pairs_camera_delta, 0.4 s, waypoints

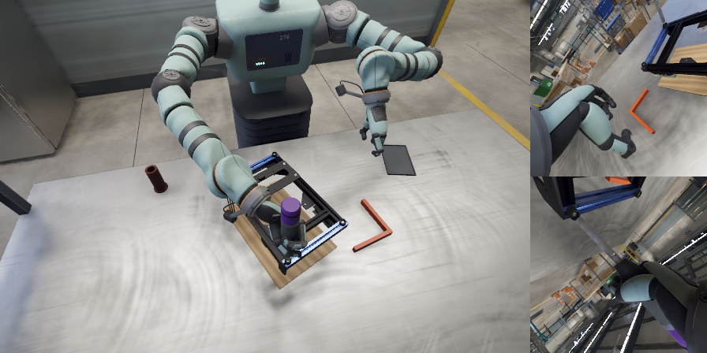R 55 150 486, 20 85 -49, 96 -7 27, 0, tips 29 54 86, 16 29 61, 5 28 61. L 275 -77 722, 3 63 77, -20 -75 63, 29, tips 13 -10 91, 13 -68 91, 5 -36 62. Base. Camera 744, -4 -64 -77

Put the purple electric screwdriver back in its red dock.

R: position x=-2 y=-27 z=-31 rotation rx=+0.1 ry=+0.2 rz=+0.2 thumb thumb_x=-2 thumb_y=+5 thumb_z=-3 index index_x=+1 index_y=+9 index_z=-15 middle middle_x=+0 middle_y=+12 middle_z=-15 | L: position x=-2 y=-26 z=-28 rotation rx=-0.4 ry=-0.1 rz=+0.1 grip=-1 thumb thumb_x=+0 thumb_y=+0 thumb_z=+0 index index_x=+0 index_y=+0 index_z=+0 middle middle_x=+0 middle_y=+0 middle_z=+1 | base forward=+0 left=+0 turn_left=+0.0
